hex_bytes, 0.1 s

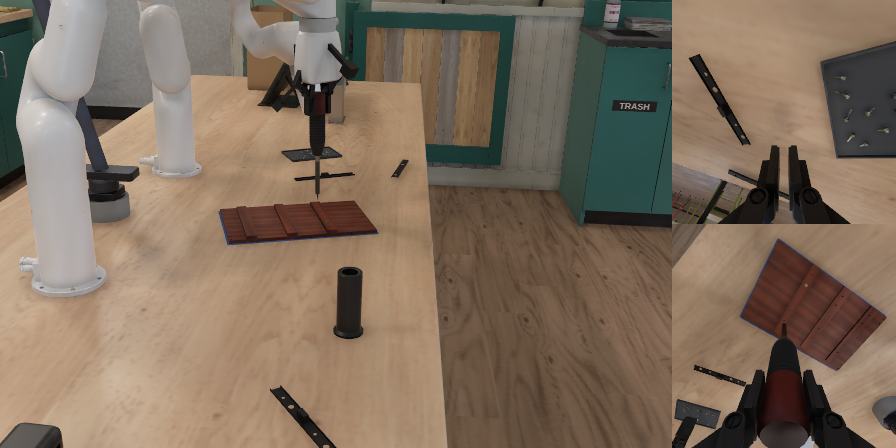R -32 342 1563, 1 100 0, -71 1 -71, 34. L -38 496 1943, 23 95 -21, -8 23 97, 8. Camera 593, 1 37 93, 100 -2 0

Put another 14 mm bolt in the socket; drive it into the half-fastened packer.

800800800800800800FFF8068EC7F678A75A8ABE61
